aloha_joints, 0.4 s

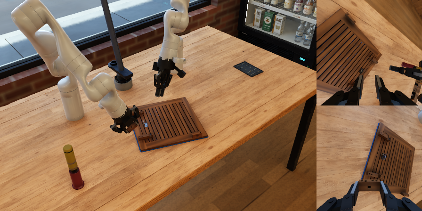R joints -30 38 -38 108 -4 48 -2, 431 -235 882, -15 42 -90, 7 91 41, 44. L joints 23 22 -22 111 -12 24 -52, 402 -48 958, 16 -44 -88, 31 -83 47, 27. Camera 1337 -752 1770, -64 47 -61, 62 79 -4
[0.393, 0.387, -0.388, 1.937, -0.207, 0.420, -0.909, 0.31, -0.529, 0.665, -0.660, 1.891, -0.071, 0.839, -0.034, 0.52]

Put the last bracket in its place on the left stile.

[0.393, 0.386, -0.388, 1.937, -0.207, 0.420, -0.910, 0.31, -0.604, 0.758, -0.795, 1.884, -0.029, 0.831, 0.198, 0.40]
